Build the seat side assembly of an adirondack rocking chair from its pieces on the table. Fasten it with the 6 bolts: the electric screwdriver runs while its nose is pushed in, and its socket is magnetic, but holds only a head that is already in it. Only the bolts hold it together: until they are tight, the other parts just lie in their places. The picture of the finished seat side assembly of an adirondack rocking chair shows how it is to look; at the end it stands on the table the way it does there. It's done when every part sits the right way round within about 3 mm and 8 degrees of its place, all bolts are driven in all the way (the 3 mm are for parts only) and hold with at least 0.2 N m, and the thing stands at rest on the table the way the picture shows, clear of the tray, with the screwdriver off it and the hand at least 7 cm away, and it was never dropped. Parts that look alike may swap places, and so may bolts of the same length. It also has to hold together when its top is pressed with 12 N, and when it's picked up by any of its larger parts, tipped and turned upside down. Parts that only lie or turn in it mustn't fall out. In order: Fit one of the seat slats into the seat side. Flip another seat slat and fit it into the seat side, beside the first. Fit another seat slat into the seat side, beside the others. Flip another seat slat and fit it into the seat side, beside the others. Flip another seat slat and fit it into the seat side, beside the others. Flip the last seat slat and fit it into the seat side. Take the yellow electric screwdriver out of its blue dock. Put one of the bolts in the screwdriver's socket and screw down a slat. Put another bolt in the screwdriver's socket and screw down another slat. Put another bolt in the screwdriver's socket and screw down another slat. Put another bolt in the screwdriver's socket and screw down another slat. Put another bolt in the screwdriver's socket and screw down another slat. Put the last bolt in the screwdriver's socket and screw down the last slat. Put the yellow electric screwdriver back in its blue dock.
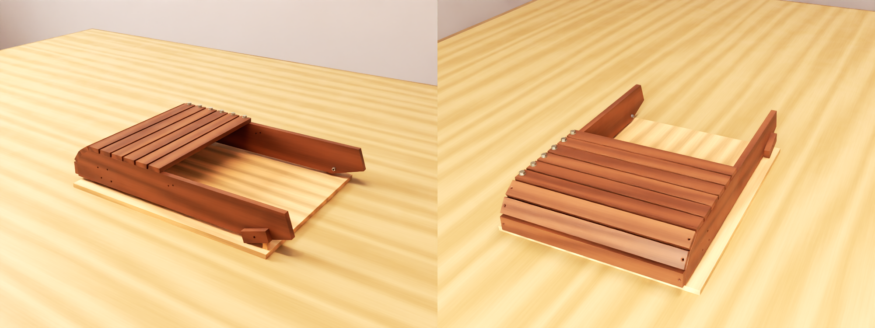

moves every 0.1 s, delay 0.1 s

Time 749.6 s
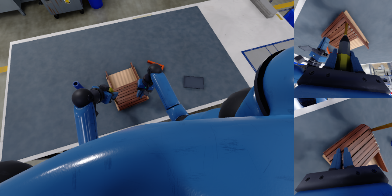C569 R486705332460588476409460504010e542651273 L454670323526584548412500548038e445651222

hold
hold
L500503501
hold
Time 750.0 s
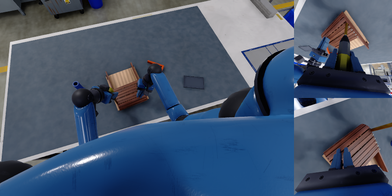C569 R486705332460588476409460504010e542651273 L454671323526584547412500548038e445651222

hold
L500502500
hold
hold
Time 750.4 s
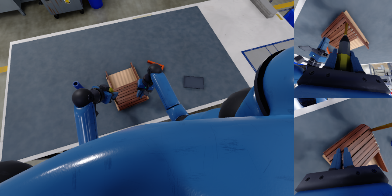C569 R486705332460588476409460504010e542651273 L454671323526584547412500548038e445651222

hold
hold
hold
L500503500
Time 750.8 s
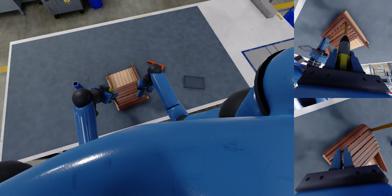C569 R486705332460588476409460504010e542651273 L454671323526584547412500548038e445651222

hold
hold
hold
hold
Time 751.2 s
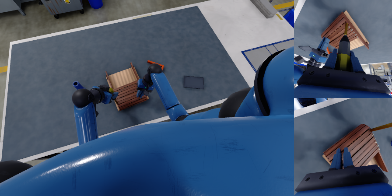C569 R486705332460588476409460504010e542651273 L454671323526584548412500548038e445651222

hold
hold
hold
L500503501
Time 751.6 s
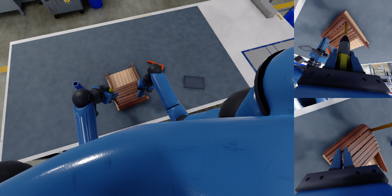C569 R486705332460588476409460504010e542651273 L454671323526584548412500548038e445651222

hold
hold
hold
hold
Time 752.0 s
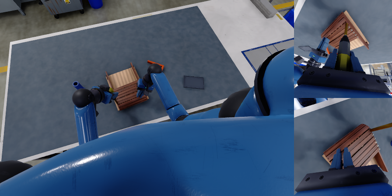C569 R486705332460588476409460504010e542651273 L454671323525584547412500548038e445651222

hold
R500503499
L500503500
hold
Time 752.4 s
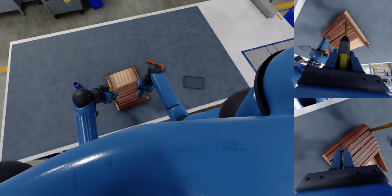C569 R486705332460588476409459504010e542651273 L454671323525584547412500548038e445651222

hold
hold
hold
hold
